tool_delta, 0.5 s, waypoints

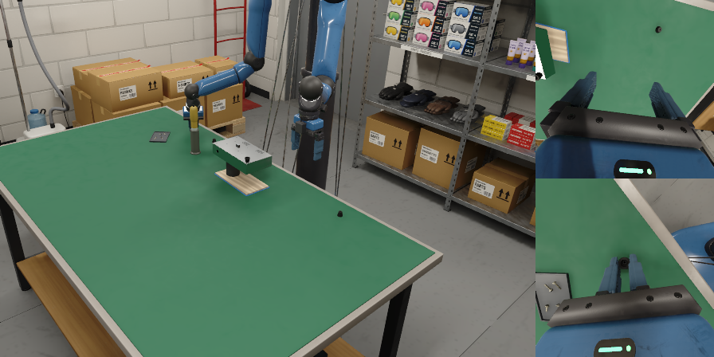R -330 944 2216, -6 94 34, 98 0 18, 19. L 155 714 1507, 0 100 0, 67 0 -74, 94. Base. Camera 965, 2 48 88, 100 -3 0

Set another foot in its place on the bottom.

R502510442497500508481 L500500500 B500500500
